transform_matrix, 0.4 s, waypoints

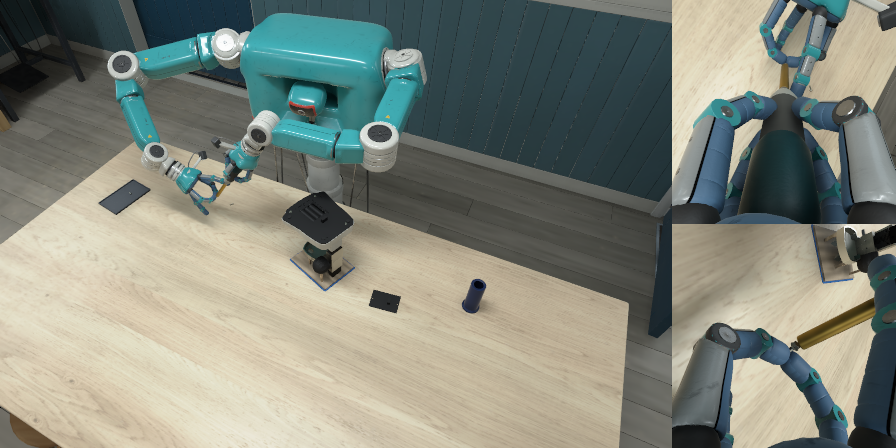R 377 -224 120, 0 82 -57, 98 12 17, 0, tips 0 -4 111, 75 0 122, 0 6 111, -76 0 122. L 378 -142 244, 1 -57 -82, -35 -77 53, 22, tips 0 17 123, 16 0 123, 0 -19 122, -18 0 122. Base. Camera 1212 430 1079, -64 -21 -74, -29 96 -1
right matrix: -0.204 0.979 0.002 0.377 0.563 0.116 0.819 -0.224 0.801 0.168 -0.574 0.120; gripper: 0.000; thumb: 0.000 -0.004 0.111; index: 0.075 0.000 0.122; middle: 0.000 0.006 0.111; ring: -0.076 0.000 0.122
left matrix: 0.938 -0.346 0.009 0.378 -0.279 -0.771 -0.572 -0.142 0.205 0.534 -0.820 0.244; gripper: 0.022; thumb: 0.000 0.017 0.123; index: 0.016 0.000 0.123; middle: 0.000 -0.019 0.122; ring: -0.018 0.000 0.122
base: 0.000 0.000 0.000

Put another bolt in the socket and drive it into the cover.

right matrix: -0.204 0.979 0.002 0.377 0.562 0.116 0.819 -0.224 0.802 0.168 -0.574 0.120; thumb: 0.000 0.009 0.099; middle: 0.000 -0.014 0.092; ring: -0.076 0.000 0.121
left matrix: 0.947 -0.322 0.003 0.376 -0.263 -0.779 -0.570 -0.142 0.186 0.539 -0.822 0.241; gripper: 0.008; thumb: 0.000 -0.006 0.109; index: -0.016 -0.006 0.100; middle: 0.001 0.013 0.100; ring: 0.011 -0.006 0.103
base: 0.001 0.000 0.000
